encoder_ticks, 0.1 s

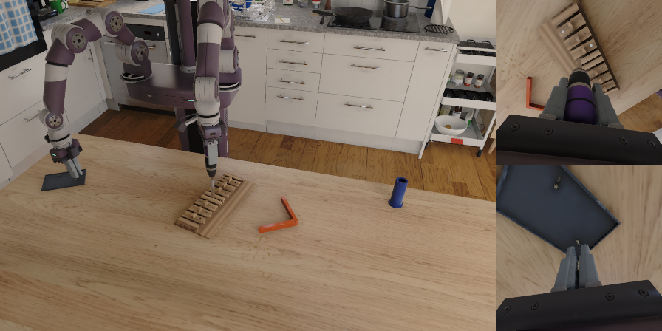R joints 18 35 49 71 18 28 -114, 450 -278 38, 3 14 -99, -98 17 0, 8. L joints 10 23 24 87 0 46 113, 477 263 215, 0 0 -100, -84 -54 0, 35. Torso joints 712. Base. Camera 1396 602 876, -79 -19 -58, -23 97 0
2248,2442,2605,2852,2254,2366,755,8,2164,2312,2324,3033,2050,2570,3330,35,712,0,0,2048

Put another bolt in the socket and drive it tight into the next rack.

2260,2440,2616,2840,2323,2386,687,9,2164,2311,2323,3033,2050,2571,3330,26,712,0,0,2048
